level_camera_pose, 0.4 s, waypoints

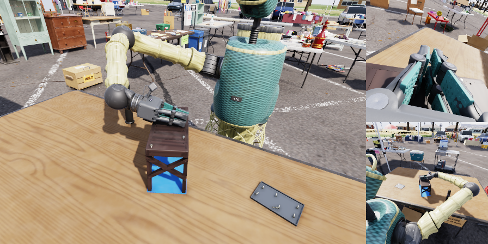R 13 345 582, 96 22 -16, -16 0 -99, 6. Base. Camera 564, 3 53 85, 100 -5 0
R503586395596522484484500401006 B500500500

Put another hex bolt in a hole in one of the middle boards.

R503587395596523484484499401021
